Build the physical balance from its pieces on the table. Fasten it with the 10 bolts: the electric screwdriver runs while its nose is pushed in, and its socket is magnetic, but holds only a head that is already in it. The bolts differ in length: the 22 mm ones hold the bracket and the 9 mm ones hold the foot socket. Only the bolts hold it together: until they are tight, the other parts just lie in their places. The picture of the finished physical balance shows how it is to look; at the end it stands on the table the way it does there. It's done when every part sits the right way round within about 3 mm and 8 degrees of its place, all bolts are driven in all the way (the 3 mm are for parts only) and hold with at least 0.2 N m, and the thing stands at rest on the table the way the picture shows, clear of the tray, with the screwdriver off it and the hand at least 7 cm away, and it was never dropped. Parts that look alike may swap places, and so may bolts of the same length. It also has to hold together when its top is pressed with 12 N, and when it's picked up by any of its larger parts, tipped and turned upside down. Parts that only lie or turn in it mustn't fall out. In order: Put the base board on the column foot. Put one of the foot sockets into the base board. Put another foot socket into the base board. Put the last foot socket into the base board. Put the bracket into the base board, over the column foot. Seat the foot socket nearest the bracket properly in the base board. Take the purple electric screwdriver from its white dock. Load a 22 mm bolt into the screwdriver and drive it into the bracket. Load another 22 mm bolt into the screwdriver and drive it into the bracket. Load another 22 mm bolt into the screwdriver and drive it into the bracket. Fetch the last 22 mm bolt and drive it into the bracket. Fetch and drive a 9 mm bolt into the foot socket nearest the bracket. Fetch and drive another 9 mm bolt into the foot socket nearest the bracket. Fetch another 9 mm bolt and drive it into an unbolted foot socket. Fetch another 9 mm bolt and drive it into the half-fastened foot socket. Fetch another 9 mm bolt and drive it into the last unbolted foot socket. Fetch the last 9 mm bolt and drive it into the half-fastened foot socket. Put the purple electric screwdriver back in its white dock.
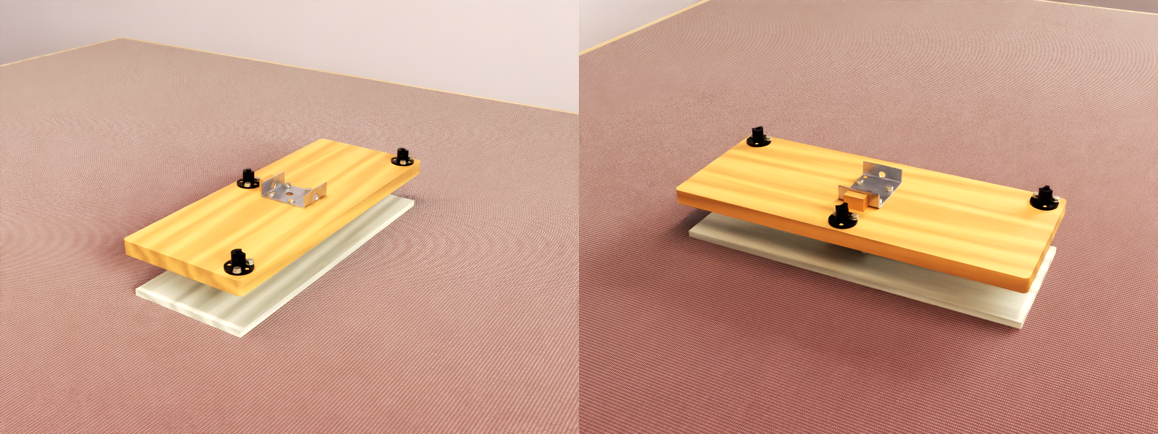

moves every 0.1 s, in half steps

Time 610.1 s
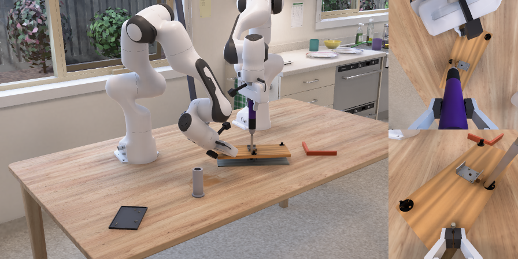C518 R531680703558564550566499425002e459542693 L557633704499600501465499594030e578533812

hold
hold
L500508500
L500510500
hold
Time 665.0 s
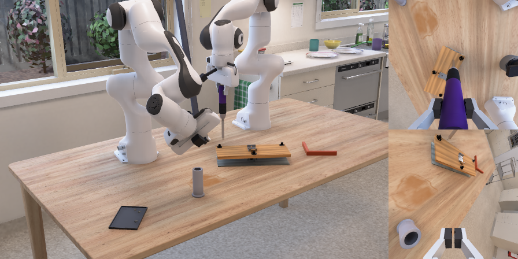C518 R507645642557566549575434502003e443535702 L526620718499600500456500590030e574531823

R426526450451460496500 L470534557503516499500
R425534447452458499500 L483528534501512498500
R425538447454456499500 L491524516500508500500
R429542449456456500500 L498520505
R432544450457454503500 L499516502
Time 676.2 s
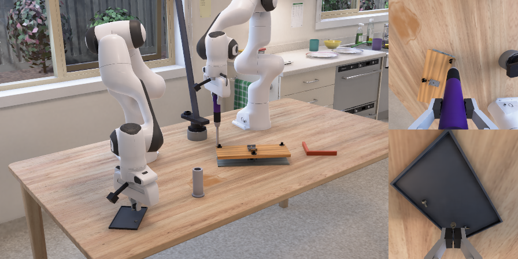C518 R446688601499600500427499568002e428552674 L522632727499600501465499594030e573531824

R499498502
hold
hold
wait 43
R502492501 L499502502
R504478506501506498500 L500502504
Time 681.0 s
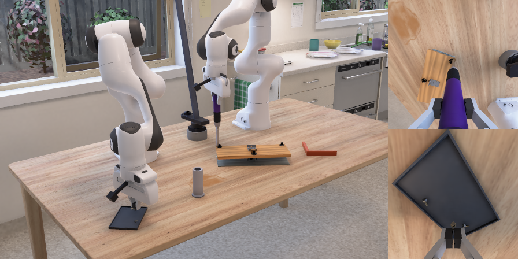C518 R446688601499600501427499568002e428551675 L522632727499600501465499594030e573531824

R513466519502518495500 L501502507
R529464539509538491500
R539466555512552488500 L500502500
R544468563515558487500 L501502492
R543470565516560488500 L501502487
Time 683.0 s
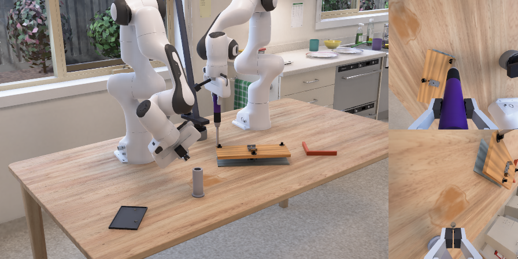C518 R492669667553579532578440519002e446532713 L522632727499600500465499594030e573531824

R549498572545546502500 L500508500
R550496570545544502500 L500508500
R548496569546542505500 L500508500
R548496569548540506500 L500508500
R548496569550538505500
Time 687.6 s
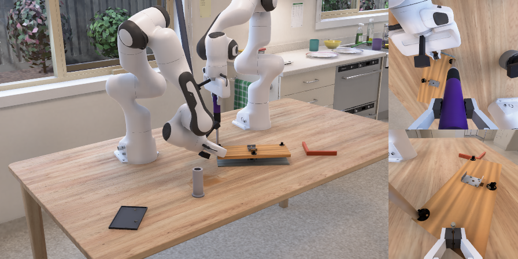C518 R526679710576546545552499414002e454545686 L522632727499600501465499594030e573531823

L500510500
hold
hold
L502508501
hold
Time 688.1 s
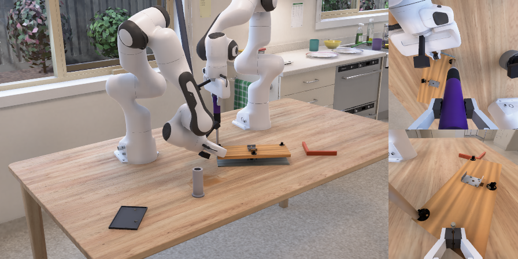C518 R526679710576546545552499414002e454545686 L522633727499600501465499594030e573531823

hold
L499508502
hold
hold
L500508500
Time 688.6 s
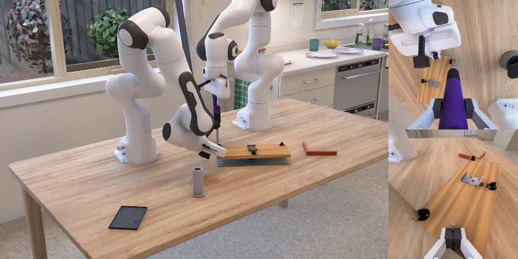C518 R526679710576546545552499414002e454545686 L522633727500600501465499594030e573531823

hold
hold
hold
hold
hold
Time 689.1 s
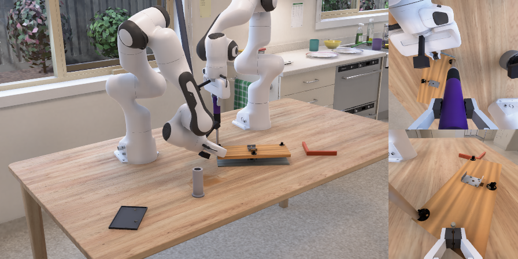C518 R526679710576546545552499414002e454545686 L522633727500600501465499594030e573531823

hold
L502508501
hold
hold
hold
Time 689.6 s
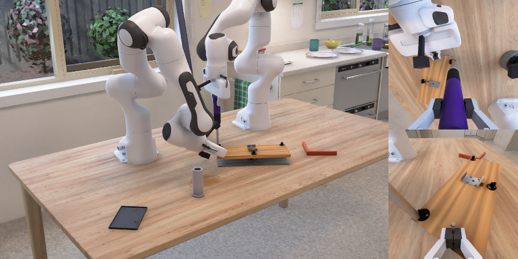C518 R526679710576546545552499414002e454545686 L522633727499600501465499594030e573531823

L502508501
hold
hold
L499508502
hold
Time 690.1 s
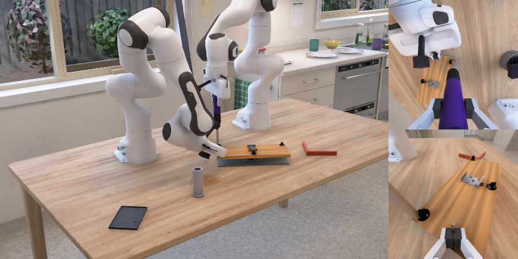C518 R526679710576546545552499414002e454545686 L522634727499600501465499594030e573531823

hold
hold
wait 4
L502502501500496500500
L501496503500494500500
L501496503500494500500
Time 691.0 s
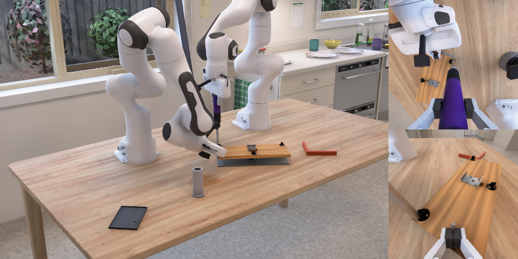C518 R526679710576546545552499414002e454545686 L522633727499600500462499593030e573531823

L500496500
L498494499
L498490499
L500486500
hold
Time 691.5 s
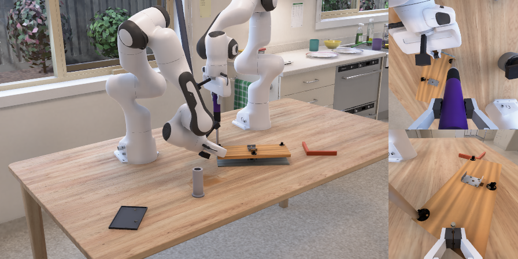C518 R526679710576546545552499414002e454545686 L522631727499600500461499592030e573531824

L500494500
hold
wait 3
R493494495 L501484498
R483478488 L501466498500502500500
R486456472502498496500 L506442485500512500500
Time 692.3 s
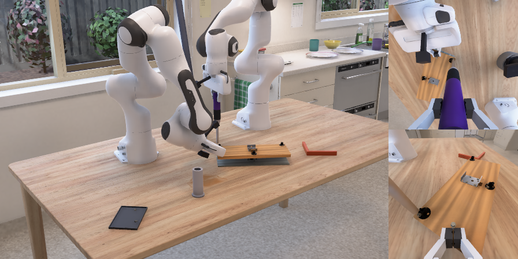C518 R524677709576547545551499414002e453542690 L522628727499600501462499592030e574531825

R496440455505494493500 L518426469500528500500
R520438441509490491500 L532426447500542500500
R544444434510490487500 L541436428500548500500
R564452430511490485500 L545448419500550500500
R570458431512490483500 L545450417500550500500
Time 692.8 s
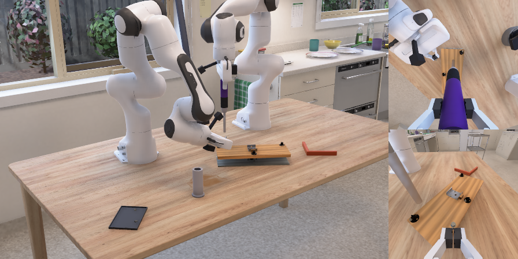C518 R531663694576537554558500418002e449538697 L530611712499600502499498600030e575531821

R570462431511490485500 L547448418498550499500
R569460434509492484500 L549448419498550499500
R562462440509494484500 L546444420500550500500
R551468448508494486500e494532454 L545446417500550500500
R537476462507496490500 L545452417499548502500
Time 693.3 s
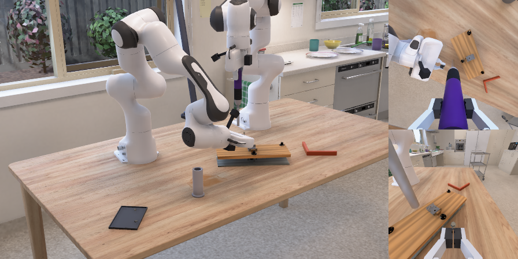C518 R548653678575522563565499424002e448546682 L542597691500600502545498589030e574536806

R525484474 L546458420497546501500e493530436
R513492486502500496500 L539472432498538499500
L526488450498526499500
L515508472500514500500
L508518488
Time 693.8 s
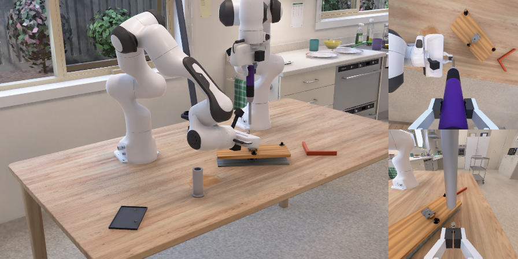C518 R551651674575519564565499424002e448548679 L551592676500600502570499572030e574542793

L501516498
hold
hold
hold
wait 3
L499504497
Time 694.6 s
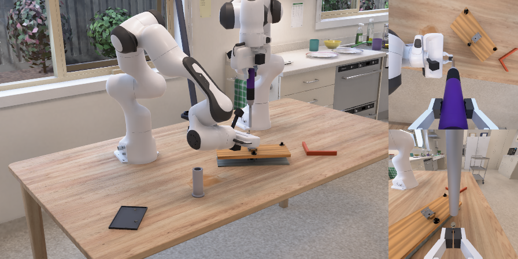C518 R551651674575519564565499424002e448548679 L552594675500600502570499571030e574542793

L497512497
L496518498
L498516499
L498510499
L500508500
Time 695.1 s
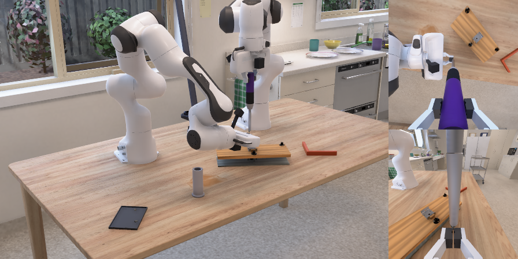C518 R551651674575519564565499424002e448548679 L551598675500600502570499571030e574543792

L501504498
R502498501 L502502496
L502502501
L499502508
L495502507
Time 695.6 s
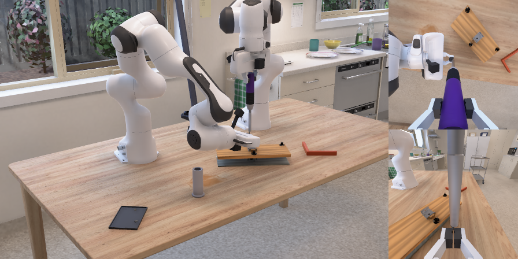C518 R551651674575519564565499424002e448548679 L551598675500600501570499572030e574542793

L493502497
L499502493
L505502498
L505502504
L497502507
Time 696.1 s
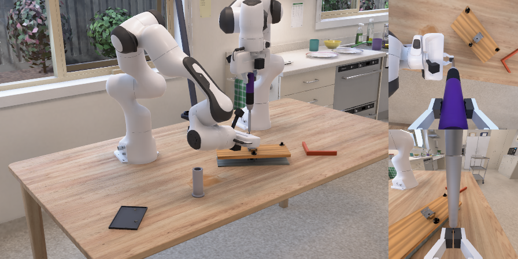C518 R551651674575519564565499424002e448548679 L551598675500600501570499571030e574542793

L493502501
L497504492
L503504493
L503502499
L501502503
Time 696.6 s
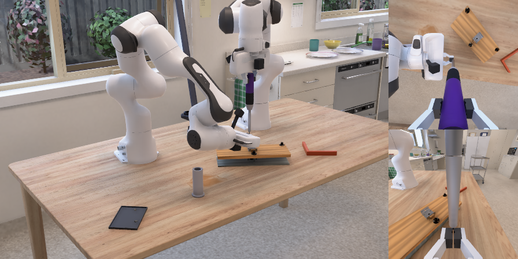C518 R551651674575519564565499424002e448548679 L551598675500600502570498571030e574543792

hold
hold
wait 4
L502502501500498500500
L502502501500466500500
L502500501500422500500
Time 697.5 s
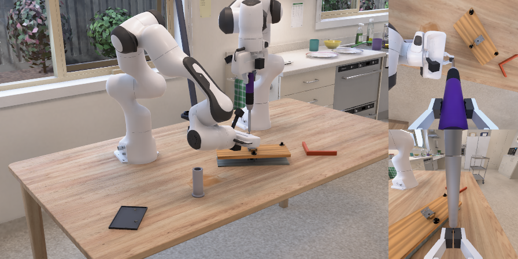C518 R552651674574519564565499424002e448548679 L551598675500600501556499583030e574542793

L501502498500394500500
L501502498500388500500
L501502498500388500500
L500500500500388500500
L498500499500390500500
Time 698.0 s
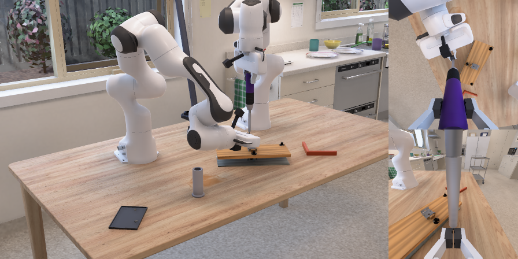C518 R551651674574519564565499424002e448548679 L551598674499600500457499590030e573542793

L498500499500392500500
L499502497500422500500
L498502499500466500500
hold
hold
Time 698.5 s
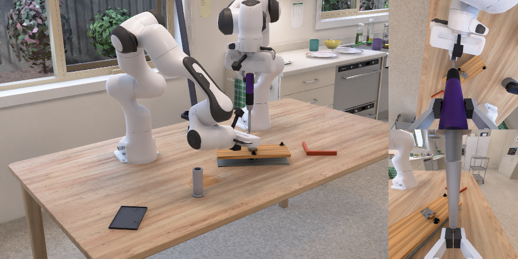C518 R551651674575519564565499424001e448548679 L551599674500600500421500562030e572542793

hold
hold
hold
hold
R500500500500500500515
R500500500500500500509
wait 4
R499500497
